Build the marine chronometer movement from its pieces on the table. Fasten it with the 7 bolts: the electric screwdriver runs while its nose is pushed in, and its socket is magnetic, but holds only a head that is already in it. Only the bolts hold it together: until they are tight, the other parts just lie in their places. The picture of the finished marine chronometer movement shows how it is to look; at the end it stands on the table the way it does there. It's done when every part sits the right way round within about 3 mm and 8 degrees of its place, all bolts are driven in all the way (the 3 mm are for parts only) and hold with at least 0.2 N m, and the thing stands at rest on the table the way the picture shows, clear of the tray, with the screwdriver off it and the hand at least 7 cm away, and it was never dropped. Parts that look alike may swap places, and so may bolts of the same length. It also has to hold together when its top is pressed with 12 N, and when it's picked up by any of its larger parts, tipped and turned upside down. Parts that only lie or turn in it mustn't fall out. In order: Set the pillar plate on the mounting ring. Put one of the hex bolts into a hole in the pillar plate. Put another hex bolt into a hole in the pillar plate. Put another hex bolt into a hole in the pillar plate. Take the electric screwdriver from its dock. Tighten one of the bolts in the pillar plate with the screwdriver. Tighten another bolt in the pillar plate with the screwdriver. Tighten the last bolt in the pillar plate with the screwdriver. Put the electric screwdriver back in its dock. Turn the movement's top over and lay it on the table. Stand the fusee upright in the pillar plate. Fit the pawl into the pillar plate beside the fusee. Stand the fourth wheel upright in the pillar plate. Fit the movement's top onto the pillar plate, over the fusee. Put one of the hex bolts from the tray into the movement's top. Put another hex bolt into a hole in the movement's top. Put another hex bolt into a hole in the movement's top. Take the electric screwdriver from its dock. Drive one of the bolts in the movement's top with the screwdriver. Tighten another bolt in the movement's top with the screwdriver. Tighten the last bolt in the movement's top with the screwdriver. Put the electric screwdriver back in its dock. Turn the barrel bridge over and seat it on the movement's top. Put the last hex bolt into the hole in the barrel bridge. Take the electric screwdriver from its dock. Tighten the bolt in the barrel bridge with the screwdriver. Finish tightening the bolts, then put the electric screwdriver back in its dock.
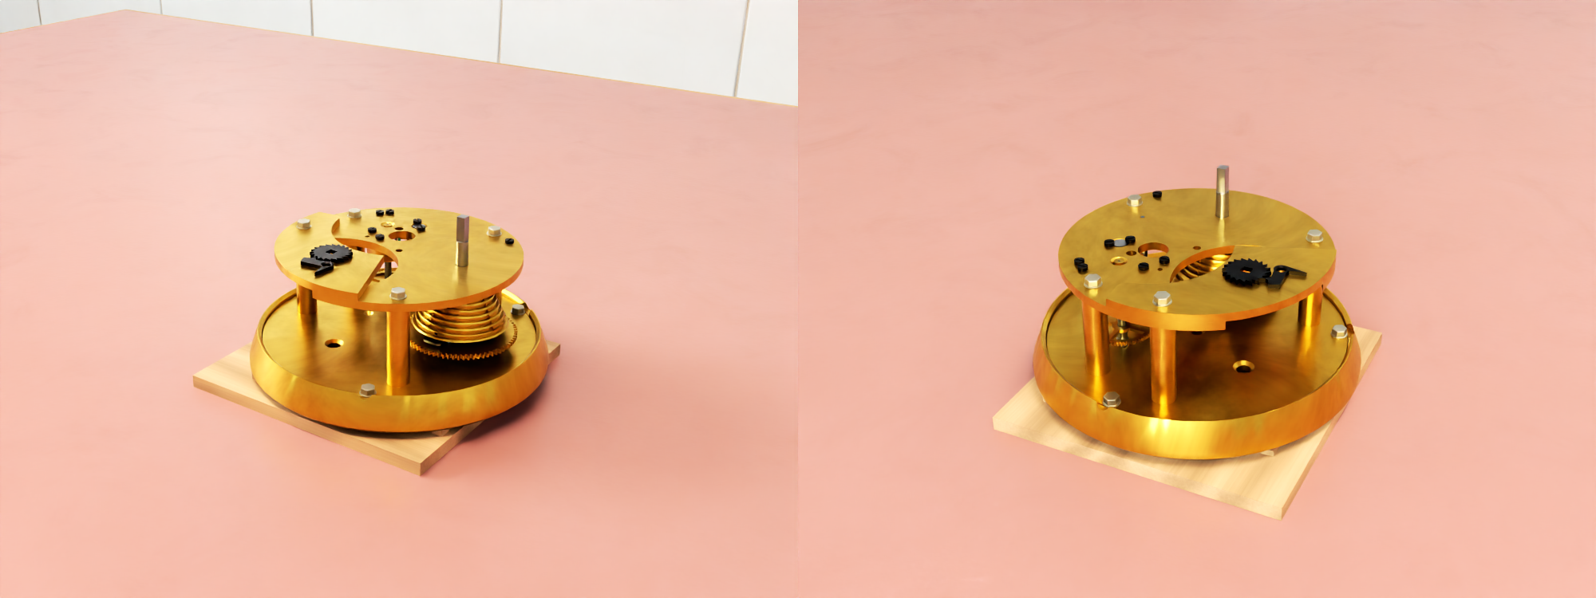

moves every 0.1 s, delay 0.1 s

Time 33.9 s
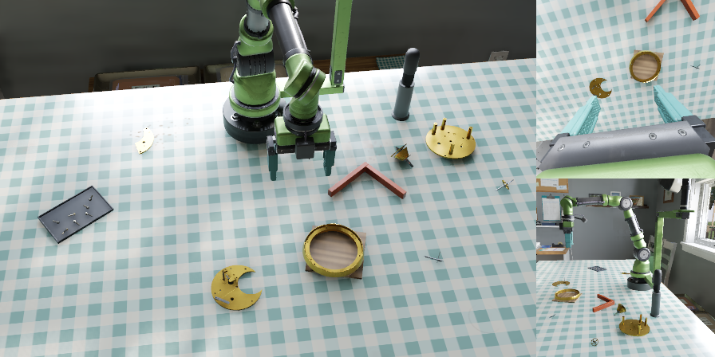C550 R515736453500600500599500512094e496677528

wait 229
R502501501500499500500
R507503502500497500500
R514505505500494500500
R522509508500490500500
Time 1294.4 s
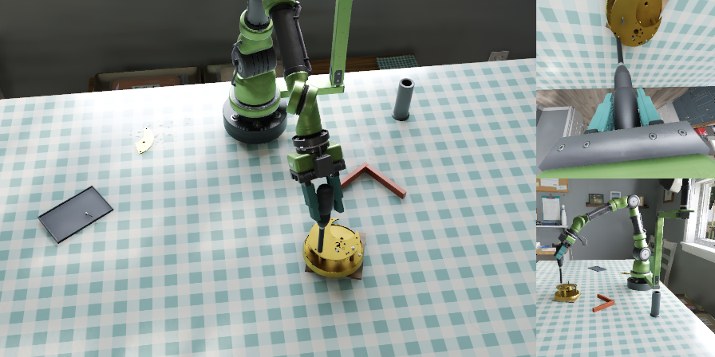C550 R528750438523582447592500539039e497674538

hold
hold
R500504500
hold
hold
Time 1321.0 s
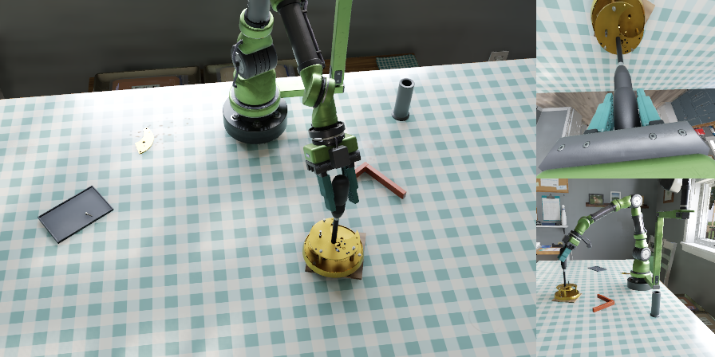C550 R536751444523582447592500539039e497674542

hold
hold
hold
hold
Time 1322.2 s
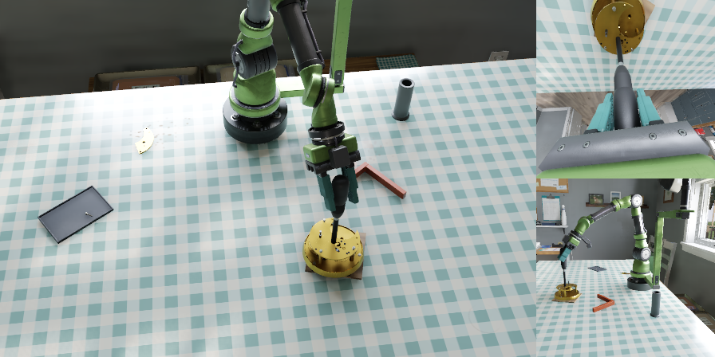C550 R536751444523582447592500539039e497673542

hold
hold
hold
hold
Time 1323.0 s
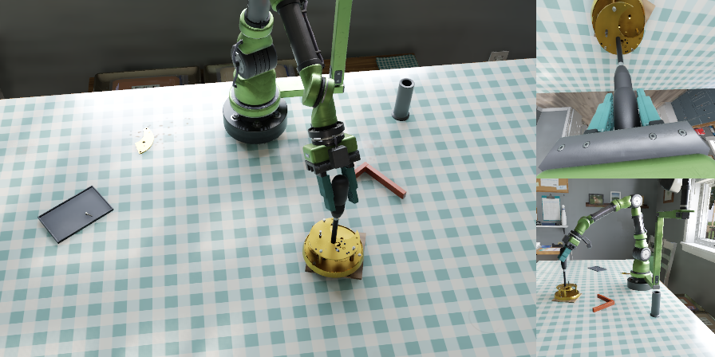C550 R536751445523582448592500539039e497673542

hold
hold
hold
hold
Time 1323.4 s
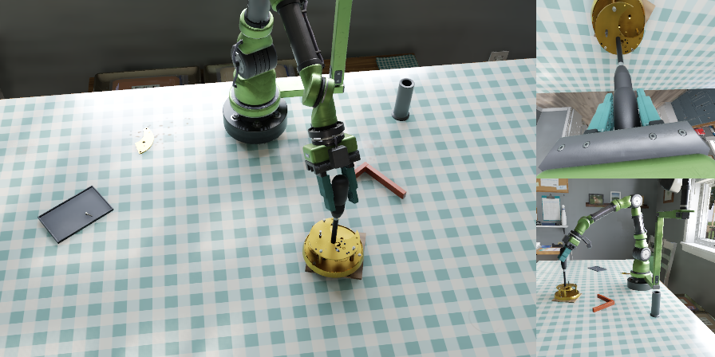C550 R536751445523582448592500539039e497673542

hold
hold
hold
hold
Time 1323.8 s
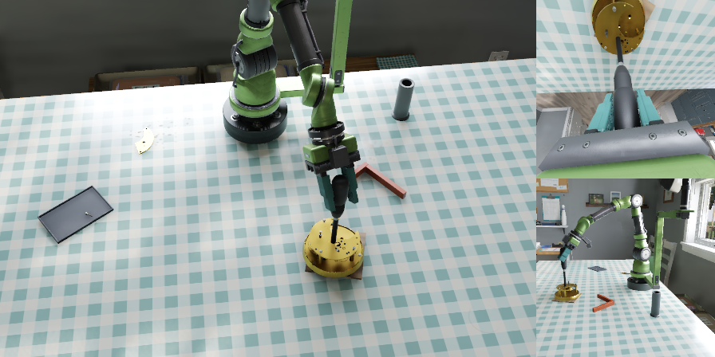C550 R536751445523582448592500539039e497673542

hold
hold
hold
hold
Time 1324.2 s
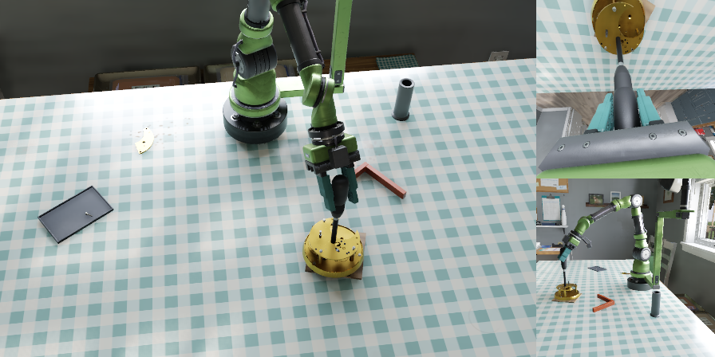C550 R536751445523582448592500539039e497673542

hold
hold
R501501499
hold
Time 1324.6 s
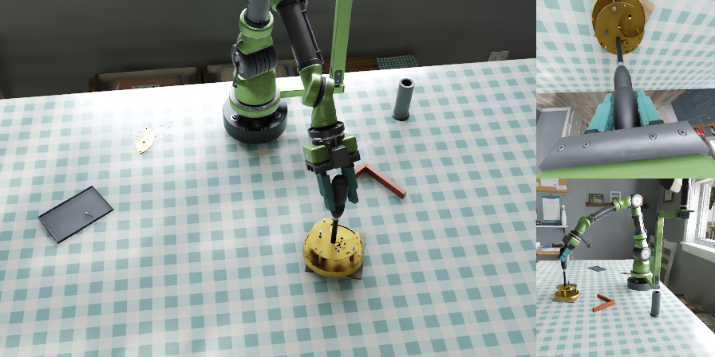C550 R536751445523582448592500539039e497673542

hold
hold
hold
hold
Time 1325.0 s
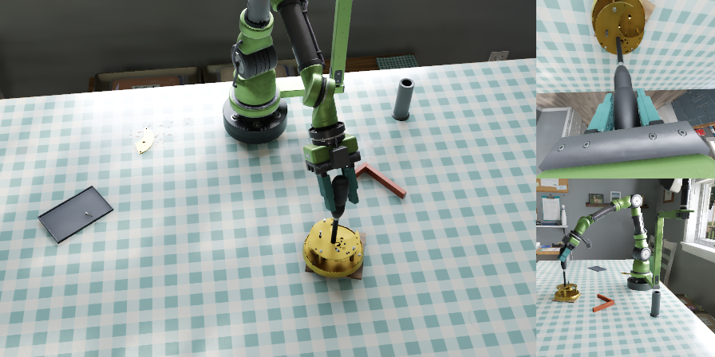C550 R536751444523582448592500539039e497674541

hold
hold
hold
hold
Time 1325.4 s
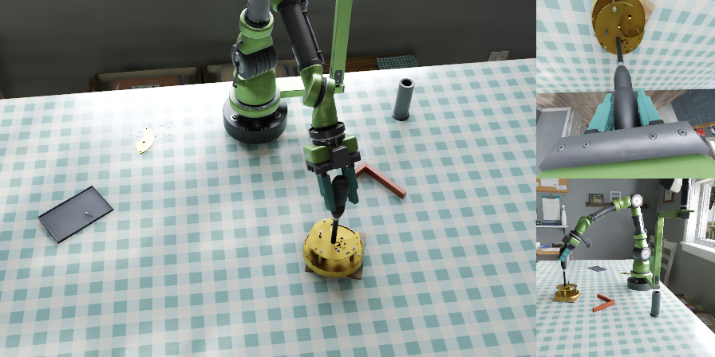C550 R536751444523582448592500539039e497674541

hold
hold
hold
hold
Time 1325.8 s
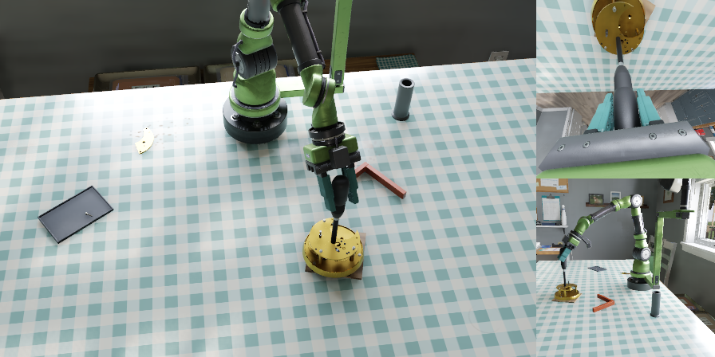C550 R536751444523582448592500539039e497674541

hold
hold
hold
hold
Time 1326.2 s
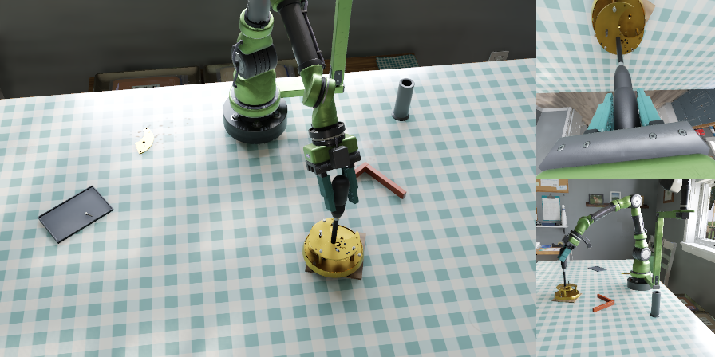C550 R536751444523582448592500539039e497674541

hold
hold
hold
hold
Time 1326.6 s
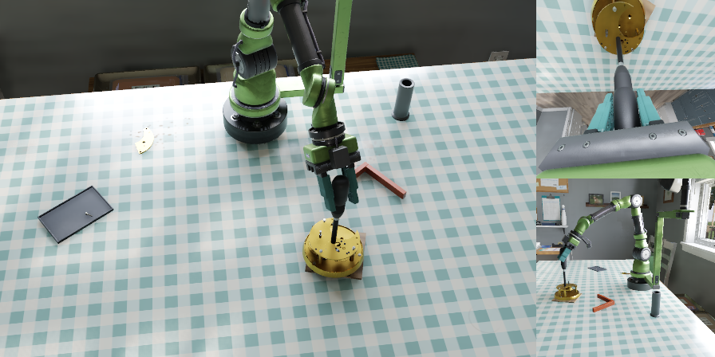C550 R536751444523582448592500539039e497674541

hold
hold
R501501501
hold
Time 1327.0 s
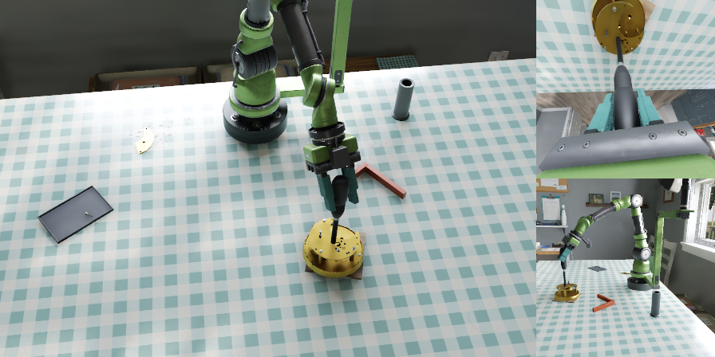C550 R536751444523582448592500539039e497674541

R501501501
hold
hold
R500501501
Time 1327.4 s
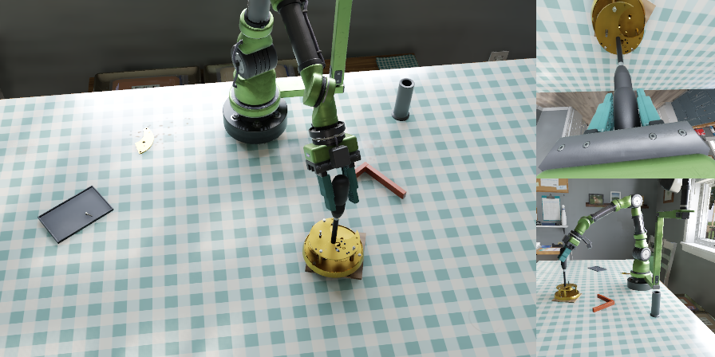C550 R536751445522582447592500539039e497673542

hold
hold
hold
hold
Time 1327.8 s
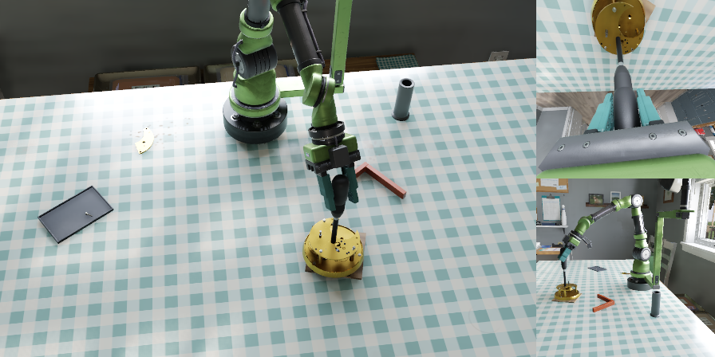C550 R536751445523582447592500539039e497673542

hold
hold
hold
hold
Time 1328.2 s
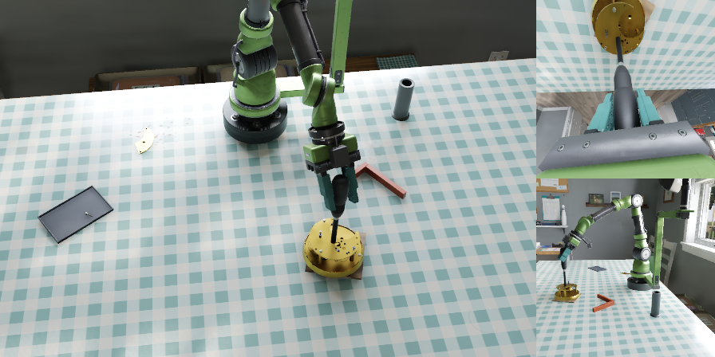C550 R536751445523582447592500539039e497673542

hold
hold
hold
hold
hold
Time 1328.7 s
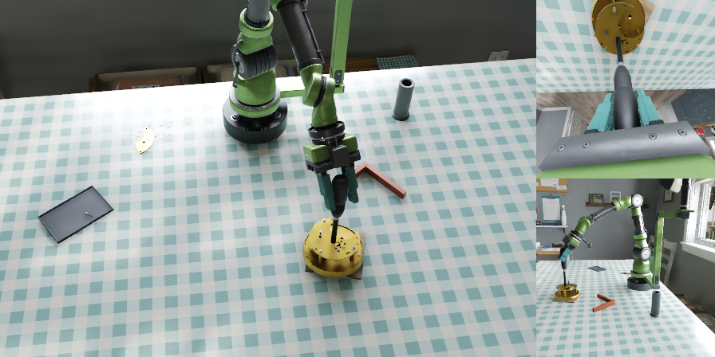C550 R536751445523582447592500539039e497673542

hold
hold
hold
hold
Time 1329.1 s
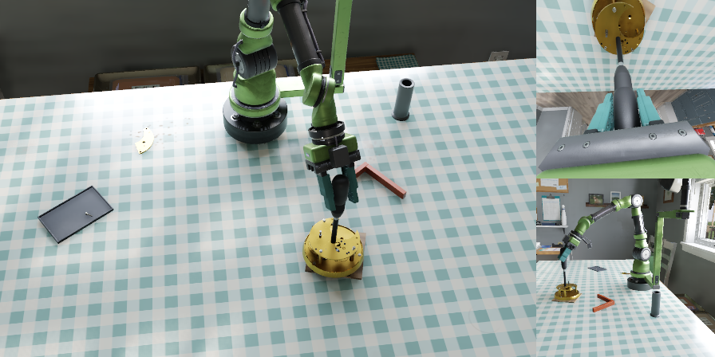C550 R536751445523582447592500539039e497673542

hold
hold
R501500499
R500500498
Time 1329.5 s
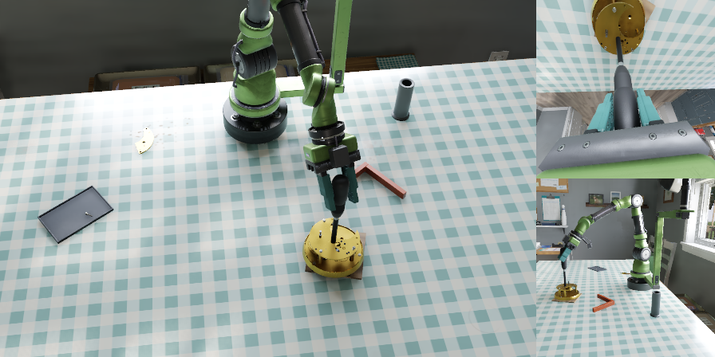C550 R536751445523582447592500539039e497673542

hold
hold
hold
hold
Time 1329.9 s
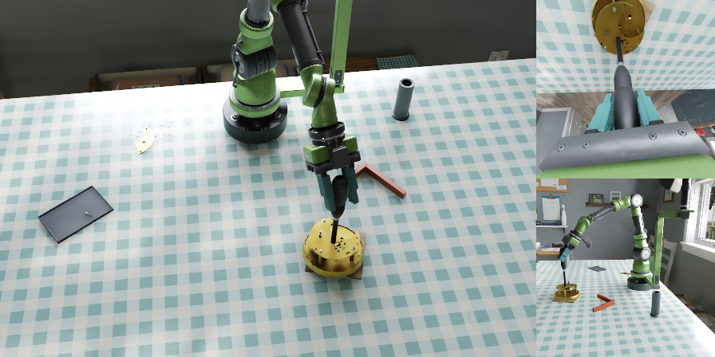C550 R536751444523582448592500539039e497674541

hold
hold
hold
hold
